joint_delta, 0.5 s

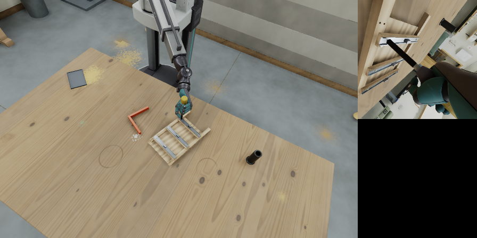R joints -50 72 131 -96 -22 7, 628 516 140, 98 -17 -14, 13 96 -23, 0, tips 36 64 103, 19 31 74, 5 29 74, -9 26 68, -20 28 67. Torso joints 660. Base. Camera 1118 743 943, -50 -21 -84, -49 87 7

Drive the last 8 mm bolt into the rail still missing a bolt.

R500496501485498514500t498501499i501499494m500499500r500501491l502501486 B500500500
